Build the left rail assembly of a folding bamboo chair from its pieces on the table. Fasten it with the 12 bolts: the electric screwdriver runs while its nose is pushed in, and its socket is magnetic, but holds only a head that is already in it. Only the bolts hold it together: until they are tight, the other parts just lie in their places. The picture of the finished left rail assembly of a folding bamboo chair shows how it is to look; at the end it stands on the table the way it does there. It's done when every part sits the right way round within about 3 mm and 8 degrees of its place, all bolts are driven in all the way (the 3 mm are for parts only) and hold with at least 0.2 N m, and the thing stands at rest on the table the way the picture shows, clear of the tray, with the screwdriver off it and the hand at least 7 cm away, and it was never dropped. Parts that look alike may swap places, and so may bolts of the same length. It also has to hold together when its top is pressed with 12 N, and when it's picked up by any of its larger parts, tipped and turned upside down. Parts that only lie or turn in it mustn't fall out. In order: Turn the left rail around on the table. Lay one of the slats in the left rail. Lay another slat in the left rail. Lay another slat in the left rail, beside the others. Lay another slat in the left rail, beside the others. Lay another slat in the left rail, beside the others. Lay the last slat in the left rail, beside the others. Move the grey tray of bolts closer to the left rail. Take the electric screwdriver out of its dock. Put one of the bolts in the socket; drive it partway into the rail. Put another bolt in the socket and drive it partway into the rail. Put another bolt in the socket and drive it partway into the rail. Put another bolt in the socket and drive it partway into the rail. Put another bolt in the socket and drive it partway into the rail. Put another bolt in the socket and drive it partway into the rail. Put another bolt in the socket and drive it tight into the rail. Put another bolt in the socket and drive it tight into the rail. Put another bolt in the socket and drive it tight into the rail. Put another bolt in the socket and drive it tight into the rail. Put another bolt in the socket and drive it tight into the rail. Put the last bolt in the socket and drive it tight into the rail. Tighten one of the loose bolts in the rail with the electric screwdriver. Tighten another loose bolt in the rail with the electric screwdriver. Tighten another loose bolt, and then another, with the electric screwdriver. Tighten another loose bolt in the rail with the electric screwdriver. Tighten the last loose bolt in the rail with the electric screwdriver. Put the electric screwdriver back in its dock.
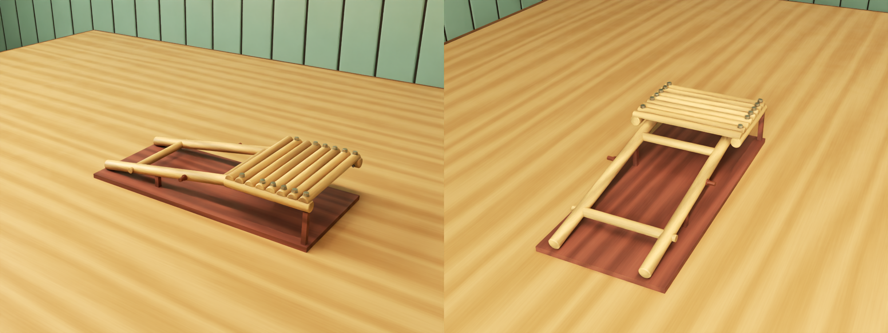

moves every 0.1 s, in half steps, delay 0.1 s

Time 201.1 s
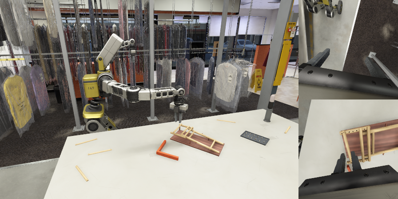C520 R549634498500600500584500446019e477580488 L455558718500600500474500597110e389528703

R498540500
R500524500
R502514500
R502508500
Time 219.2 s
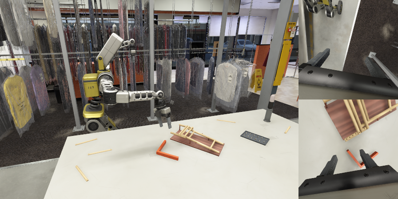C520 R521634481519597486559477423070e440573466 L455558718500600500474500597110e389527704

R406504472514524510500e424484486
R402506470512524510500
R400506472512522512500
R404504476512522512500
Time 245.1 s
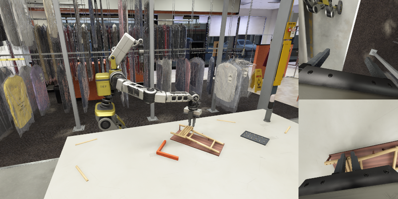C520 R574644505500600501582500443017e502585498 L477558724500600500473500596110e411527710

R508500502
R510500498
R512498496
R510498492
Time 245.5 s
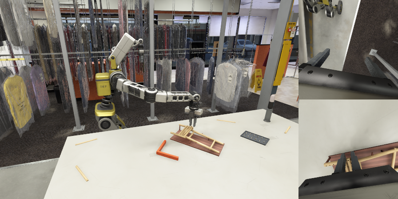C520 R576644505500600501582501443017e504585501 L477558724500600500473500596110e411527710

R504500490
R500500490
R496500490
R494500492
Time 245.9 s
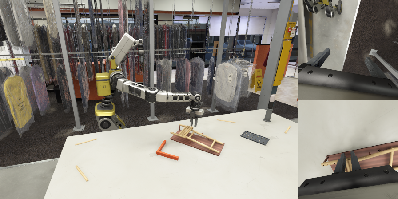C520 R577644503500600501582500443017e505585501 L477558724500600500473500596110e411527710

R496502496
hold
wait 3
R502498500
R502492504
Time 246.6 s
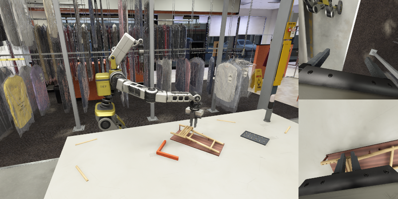C520 R576644502500600501582500443017e504585500 L477558724500600500473500596110e411527710

R504484506
R502472504500504500500
R496462500500506500540
R482460488500512500540
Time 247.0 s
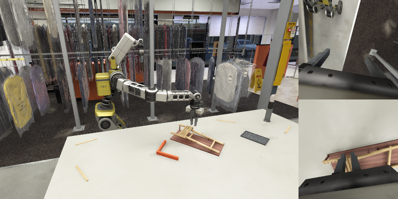C520 R577641503500600501581500442017e504583501 L477558724500600500473500596110e411527710

R468466476500520500540
R456480464500528500517
R446494458500532500500
R442500454500534500500
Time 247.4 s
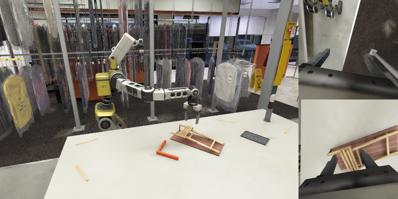C520 R570633498501600501572500431070e498581493 L477558724500600500473500596110e411527710

R440500450500536502500
R438500450500536502500
R438500452500536500500
R440500452502534500500
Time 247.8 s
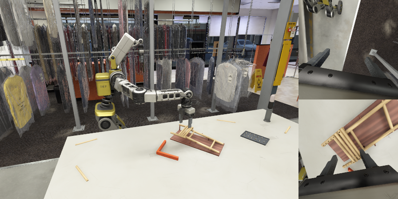C520 R557633487501600500551500414070e485579482 L477558724500600500473500596110e411527710

R440502450502534500500
R438502450500536502500
R438500452500536502500
R440500452500534500500
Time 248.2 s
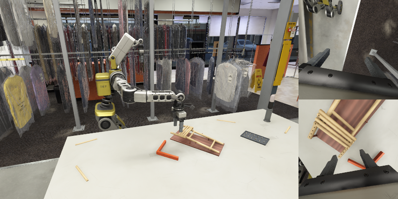C520 R543634476500600500525500403070e471575475 L477558724500600500473500596110e411527710

R440502452500534500500
R440504452500536500500e446484488
R440504452500536500500
R440502452500536500500
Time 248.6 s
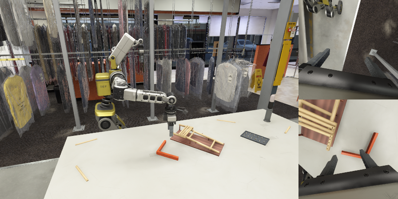C520 R530634465501600500498500400070e458570471 L477558724500600500473500596110e411528710

R440502450500536502500
R440502450500534502500
R442502452500534500500
R438502450500536500500e456490502
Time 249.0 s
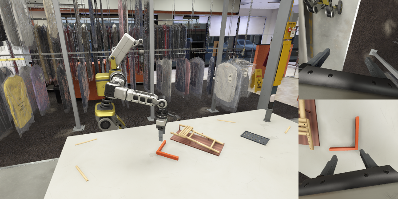C520 R517635454500600500470500404070e448566470 L477558724500600500473500596110e411528710

R438500448500536500500
R440500450500536500500
R442502452500534500500
R448502456500530500500
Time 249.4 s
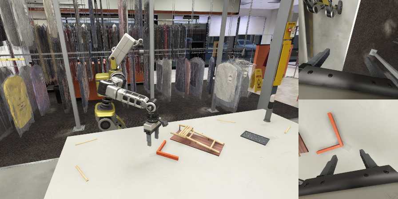C520 R502635441501600500442500418070e437563471 L477558724500600500473500596110e411528710

R458500464500526500500
R470500474500518500500
R480500484500512500500
R490500492
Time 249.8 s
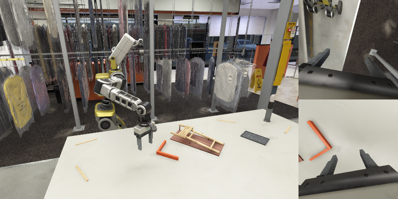C520 R494635434501600500430501429070e434562472 L477558724500600500473500596110e411528710

hold
hold
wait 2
B497500500
B489500500
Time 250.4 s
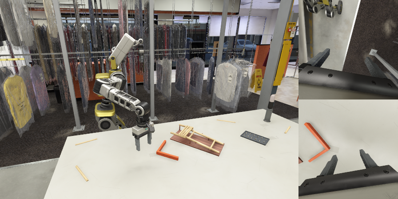C520 R493635433501600500428501430070e434562472 L477558724500600500473500596110e411528710

B478500500
B466500499
R496500498500502500500 L498498498 B457500499
B449500499
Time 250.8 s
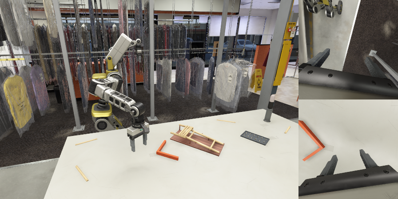C520 R482635430500600500428500431070e420562468 L467558721499600500473500596110e398528706

B443500499
B439500499
B436500499
B435500499
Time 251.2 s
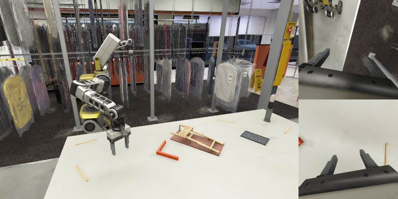C520 R459635424500600500427500431070e401562463 L445558715500600500474500596110e379528701

B436500499
B440500499
B445500499
B452500499
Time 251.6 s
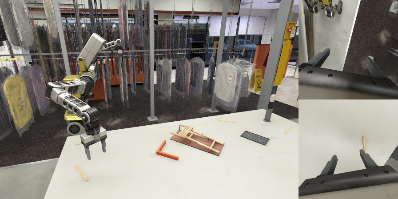C520 R428635416501600500427501432070e367562454 L415557707500600500474500597110e346528692

B460500500
R504500502 L500502502 B469500500
L502502502 B479500500
B490500499
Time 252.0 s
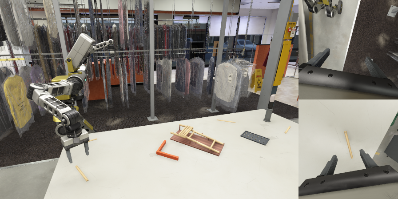C520 R413635412501600500427501432070e355562451 L400558703500600500474500597110e334528689

hold
hold
L500500500
hold
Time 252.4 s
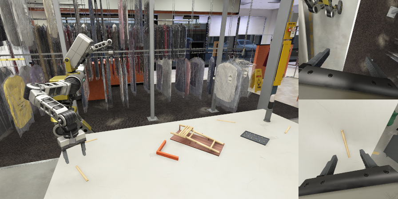C520 R411635412500600500427500432070e353562450 L398558702500600500474500597110e332528689

hold
hold
hold
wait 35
R500500500500500500460
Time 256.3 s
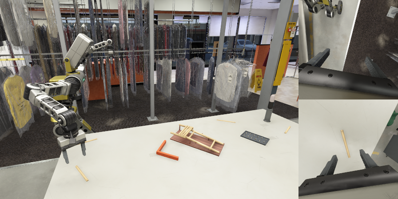C520 R411635412500600500427500432070e352562450 L398558702500600500474500597110e332528689

R502508500500500500460
R502518500500500500460
R506534500500500500488
R508550502
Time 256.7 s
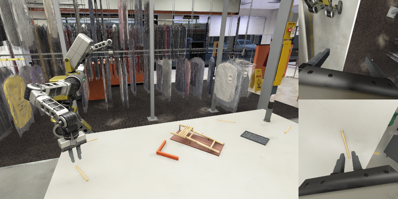C520 R411639412500600500427500432019e354563450 L398558702500600500474500597110e332528689

R510562502500498500500
R510566504
R506558504
R502544504
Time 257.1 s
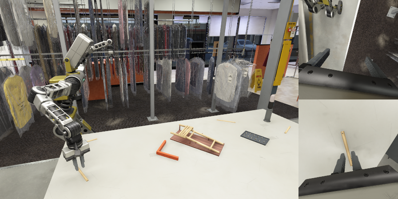C520 R413653412500600500427500431019e359567449 L398558702500600500474500597110e332528689

R500530502
R500518500
R500510500
hold
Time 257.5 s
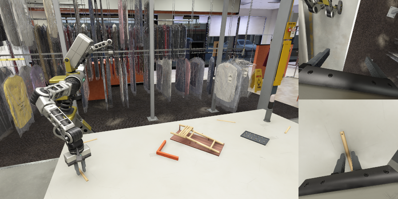C520 R413658413500600500427500431019e361568449 L398558702500600500474500597110e332528689

hold
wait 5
R500502500
R500504500
R502504500
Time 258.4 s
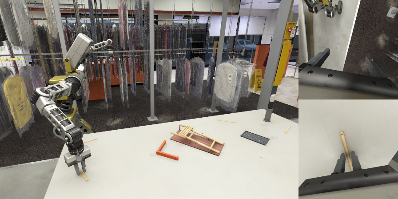C520 R413658413500600500427500431019e361568449 L398558702500600500474500597110e332528689

R500506500
R500508500
R500500500
hold
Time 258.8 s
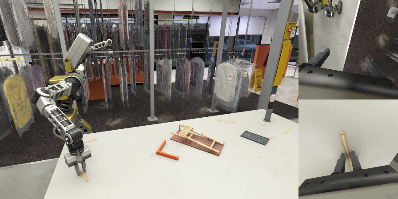C520 R413659413500600500427500431019e362568449 L398558703500600500474500597110e332528689

hold
hold
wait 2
R500500500500500500497
hold
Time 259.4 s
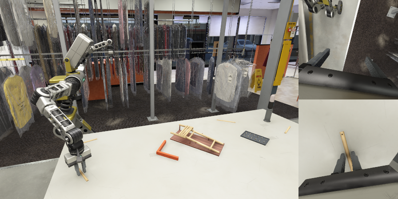C520 R413659413500600500427500431019e362568449 L398558702500600500474500597110e332528689

R500500500500500500497
hold
R500500500500500500497
hold
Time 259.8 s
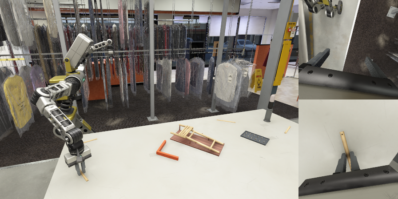C520 R413659413500600500427500431013e362568449 L398558702500600500474500597110e332528689

hold
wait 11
R500498500500500500497
R500492500
R498480500
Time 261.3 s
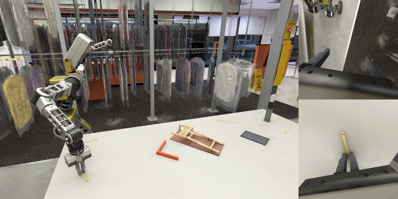C520 R413658413500600500427500431010e362568449 L398558702500600500474500597110e332528689

R498464500
R500446502
R502432502500498500500
R506428506500496500500
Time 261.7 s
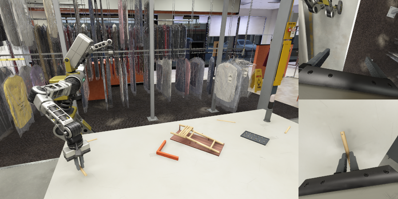C520 R413649413500600500428500431010e358566449 L398558702500600500474500597110e332528689

R514432512498492498500
R530448522498484498500
R544468530496476498500
R556486538494472496500
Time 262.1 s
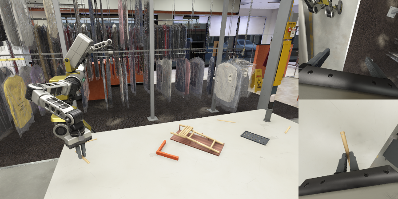C520 R419635417502600498437500423010e356562450 L398558702500600500474500597110e332528689

R562498542494468494500
R566502542494466494500
R568502544494466496500
R568500546494466496500
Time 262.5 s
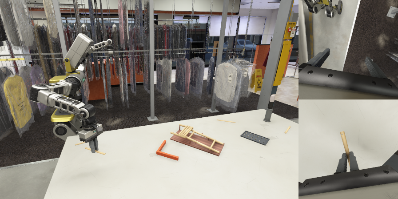C520 R434634427507600494458498409010e362564449 L398558702500600500474500597110e332528689

R568500548494466494500
R566500548492466494500
R564500546492466496500
R564500546490466496500
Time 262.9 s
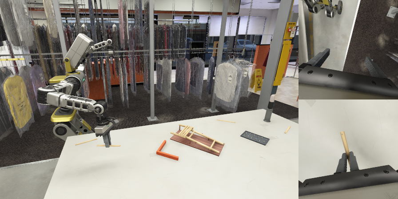C520 R447634437512599491480494402010e368566449 L398558702500600500474500597110e332528689

R566502544490468496500
R568504544490468498500
R568504546490466498500
R568502546490466498500
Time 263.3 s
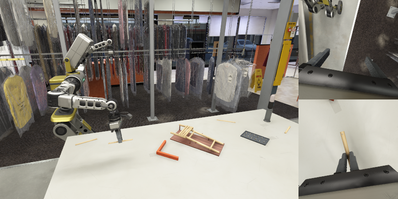C520 R463635448517598487509486401010e382573451 L398558702500600500474500597110e332528689

R568500544488466496500
R568502544488468498500
R566502546488468498500
R566502548488468498500
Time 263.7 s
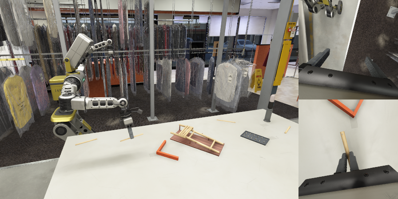C520 R476635457522596484530478407010e392577454 L398558702500600500474500597110e332528689

R568502546488468500500e560516532
R570500546486468500500
R568498548486468498500
R564500548486468500500
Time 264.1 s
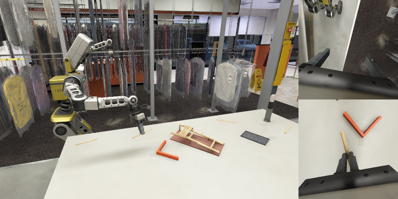C520 R491636468526595481552469420010e405582461 L398558702500600500474500597110e332528689

R564500546486468500500
R560502544486470500500
R554502538488474498500
R542500528490480498500
